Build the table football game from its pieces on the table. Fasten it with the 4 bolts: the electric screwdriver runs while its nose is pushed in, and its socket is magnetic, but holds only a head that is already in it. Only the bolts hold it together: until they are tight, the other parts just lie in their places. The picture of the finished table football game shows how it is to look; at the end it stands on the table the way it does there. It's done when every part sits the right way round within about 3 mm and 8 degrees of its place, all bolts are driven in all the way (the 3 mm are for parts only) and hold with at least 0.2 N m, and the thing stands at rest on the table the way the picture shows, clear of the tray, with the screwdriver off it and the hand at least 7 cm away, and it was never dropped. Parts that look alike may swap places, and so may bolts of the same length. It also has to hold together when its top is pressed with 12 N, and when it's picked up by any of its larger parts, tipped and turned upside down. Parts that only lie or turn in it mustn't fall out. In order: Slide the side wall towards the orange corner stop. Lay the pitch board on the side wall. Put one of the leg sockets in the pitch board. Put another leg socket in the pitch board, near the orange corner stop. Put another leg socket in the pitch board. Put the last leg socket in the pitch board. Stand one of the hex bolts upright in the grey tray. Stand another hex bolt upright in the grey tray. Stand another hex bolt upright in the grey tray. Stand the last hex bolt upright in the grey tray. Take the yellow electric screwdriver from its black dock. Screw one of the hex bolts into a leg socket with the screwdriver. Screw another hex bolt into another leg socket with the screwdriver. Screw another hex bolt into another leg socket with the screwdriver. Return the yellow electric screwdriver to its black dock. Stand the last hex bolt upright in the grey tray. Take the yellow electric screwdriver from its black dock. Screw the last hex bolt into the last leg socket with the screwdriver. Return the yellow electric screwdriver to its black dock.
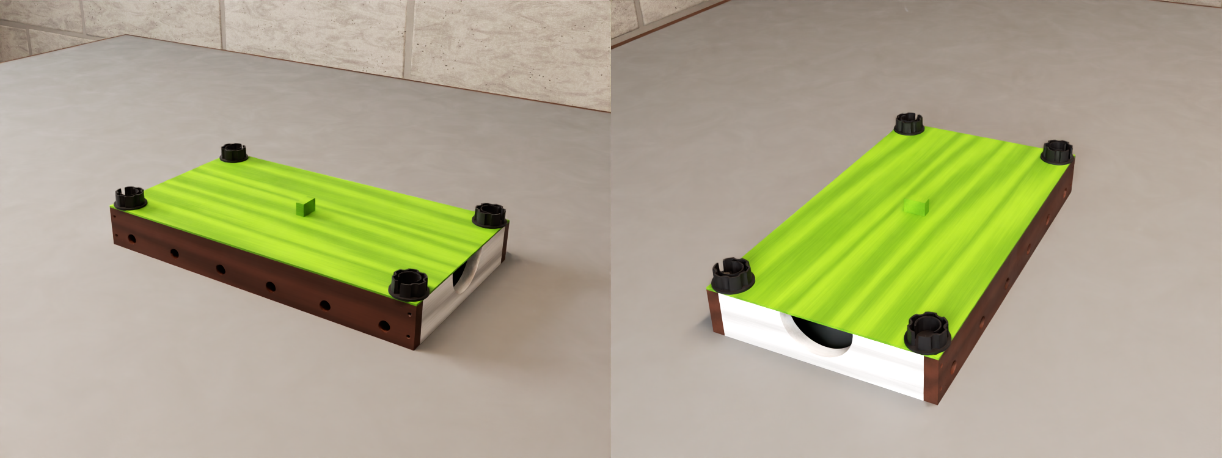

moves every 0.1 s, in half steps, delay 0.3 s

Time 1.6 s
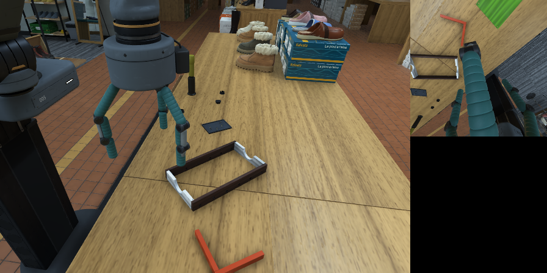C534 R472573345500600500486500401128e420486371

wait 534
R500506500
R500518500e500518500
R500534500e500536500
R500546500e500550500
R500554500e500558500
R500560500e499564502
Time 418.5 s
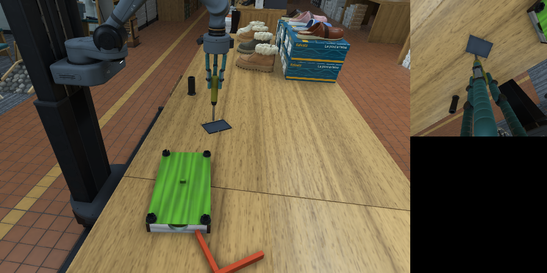C534 R505605500500600500494500400034e453505499

R500502500500540500500
R500502500500538500500
R500502500500538500500
R500502500500540500500
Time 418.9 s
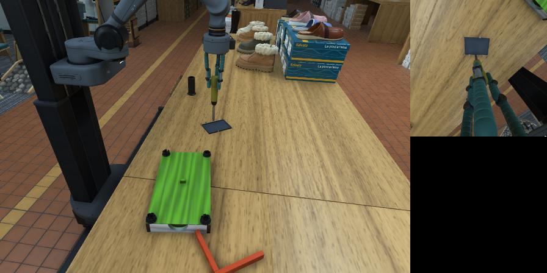C534 R505605500500600500465500406034e453504500

R500502500500540500500
R500502500500540500500
R502502501500530500500
hold
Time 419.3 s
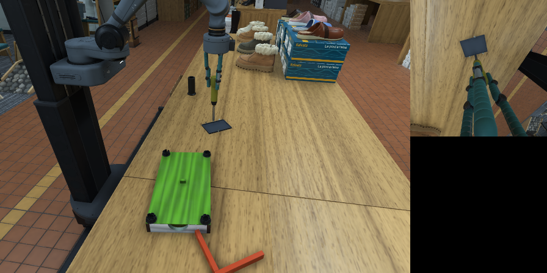C534 R505605500500600500439500420034e453504500

hold
R500502500500500500500
hold
hold
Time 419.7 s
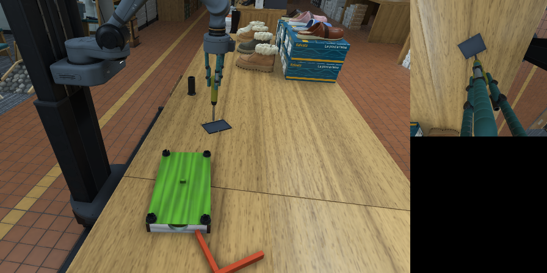C534 R505605500500600500427500432034e453504501

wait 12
R500502500500496500500
R500502500500484500500
R500502500500468500500
R500502500500460500500
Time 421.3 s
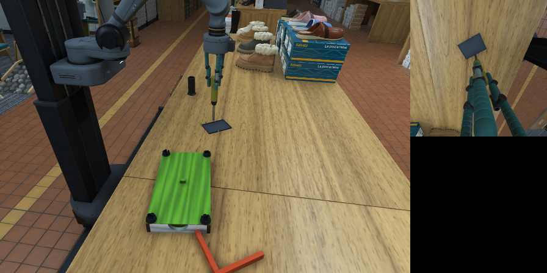C534 R505605500500600500426500433034e453504501

R498502499500460500500
R500500500500460500500
R500498500500460500500
R503498499500460500500
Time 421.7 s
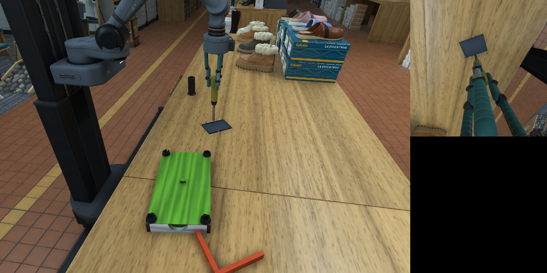C534 R505605500500600500440500420034e453504501

R503498499500460500500
R501498498500462500500
R498498499500462500500
R498498499500460500500
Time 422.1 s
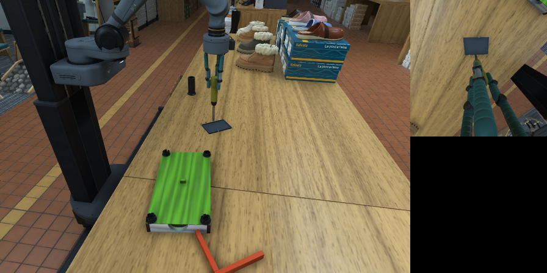C534 R505605500500600500467500406034e453504500

R500498500500462500500
R500498500500476500500
hold
hold
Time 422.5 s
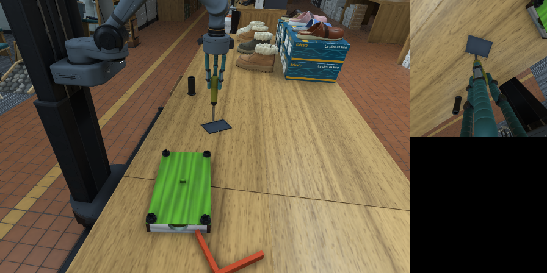C534 R505605500500600500496500400034e453504500

hold
hold
hold
hold
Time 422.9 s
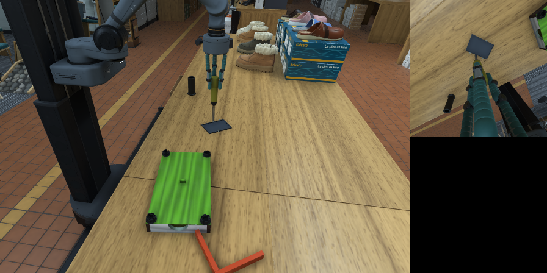C534 R505605500500600500506500400034e453504499

hold
hold
hold
hold
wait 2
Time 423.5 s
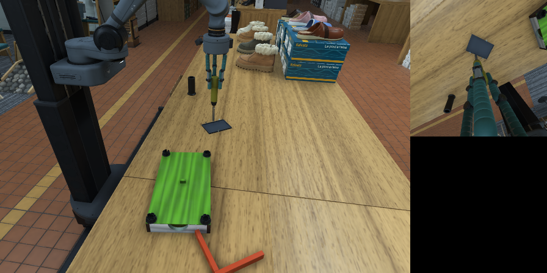C534 R505605500500600500506500400034e453504499

hold
hold
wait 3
R500498500
R502498501
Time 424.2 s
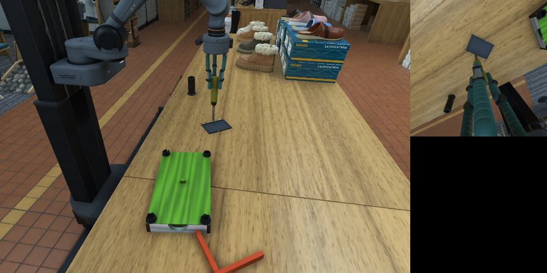C534 R505605500500600500506500400034e453504499

hold
hold
hold
hold
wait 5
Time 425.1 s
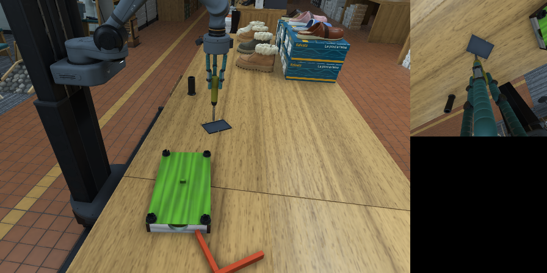C534 R505605500500600500506500400034e453504499

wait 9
R498500499
R498502499
hold
hold
hold
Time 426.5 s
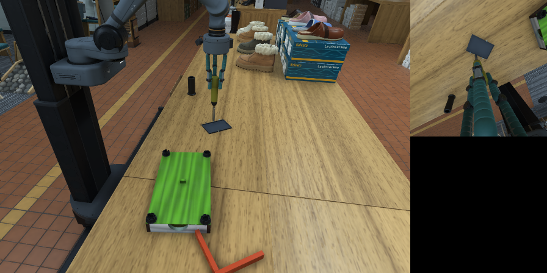C534 R505605500500600500506500400034e453504499

hold
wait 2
R500502500
hold
hold
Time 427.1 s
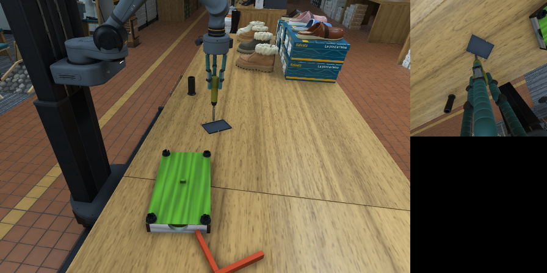C534 R505605500501600500506500400034e453504499

hold
hold
hold
hold
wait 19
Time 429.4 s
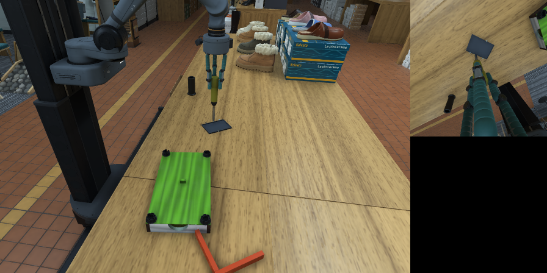C534 R505605500500600500506500400034e453504499

hold
hold
hold
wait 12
R500500500
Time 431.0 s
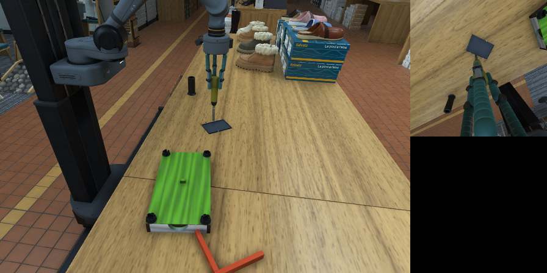C534 R505605500500600500506500400034e453504499

R499494502
R499490502
R500484500
R501482498
R500480500
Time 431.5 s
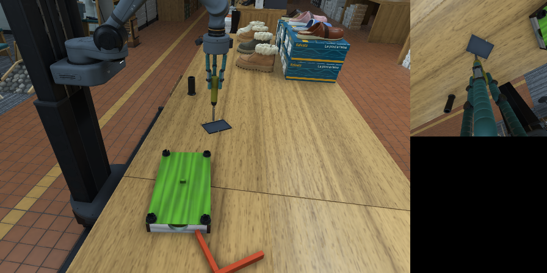C534 R505605500500600500506500400034e453504499

R500478500
R498476499
R487474496
R463472491
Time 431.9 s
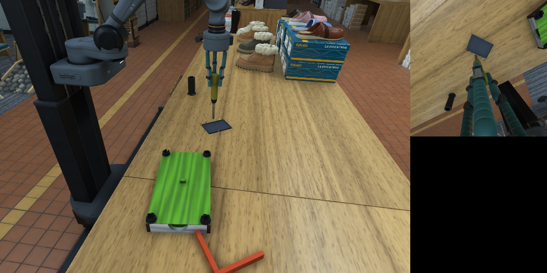C534 R505602500500600500506500400034e452503499

R438468483
R417468478e424462476
R410472474
R416476474
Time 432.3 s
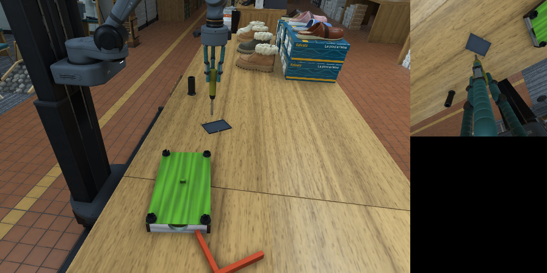C534 R502597499501600500506500400034e447500499

R433480479
R456484486
R475490492
hold
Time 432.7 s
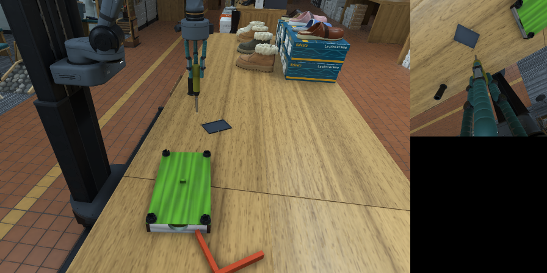C534 R484591494502600500506500400034e430492494

R498498499499500502500
hold
hold
hold
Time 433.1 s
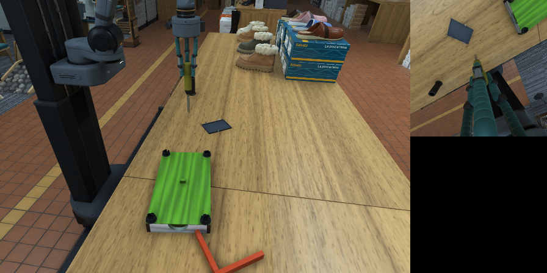C534 R478589492501600500506500400034e424490493

hold
hold
hold
hold
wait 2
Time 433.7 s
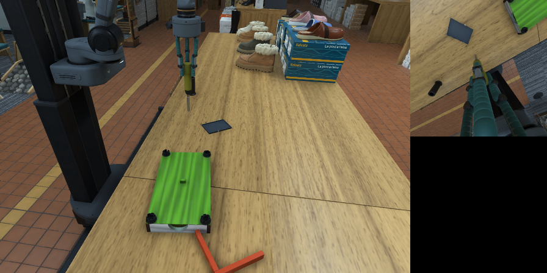C534 R478589492500600500506500400034e424490493

hold
hold
hold
hold
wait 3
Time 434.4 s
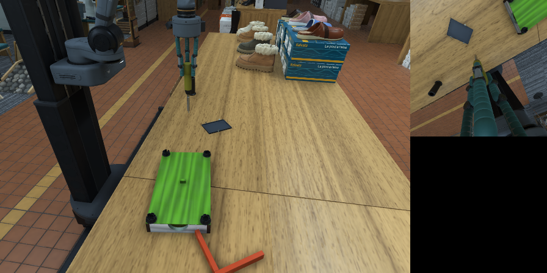C534 R478589492500600500506500400034e424490493

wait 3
B500498500
B500493500
B500485500
B500477500
B500469499
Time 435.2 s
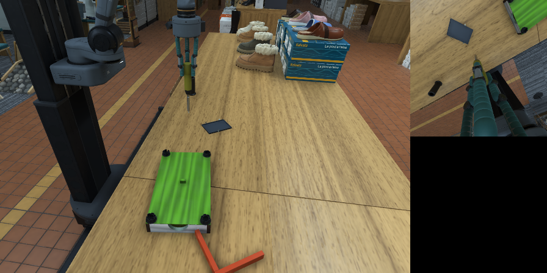C534 R478589492500600499506499400034e424490493

B499462499
B499455499
B500449499
B500443499
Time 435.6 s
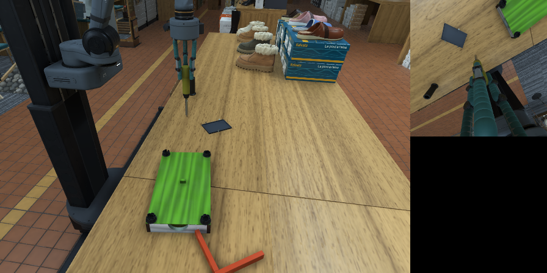C534 R476589481500600499506499400034e423490484

B500439499
B500435499
B500432499
B500430499
